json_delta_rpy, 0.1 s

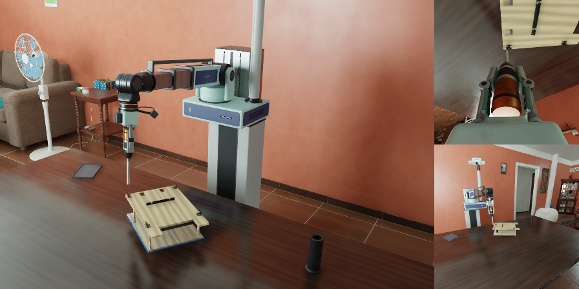R 754 105 266, 12 5 -99, 48 87 10, 34. Base. Camera 1729 1131 792, -78 -52 -35, -56 83 3

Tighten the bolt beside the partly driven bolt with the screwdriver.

{"arm": {"position": {"x": -4.1, "y": 5.6, "z": -0.6}, "rotation": {"roll": -1.6, "pitch": -1.2, "yaw": -0.2}, "grip": 0.00}}
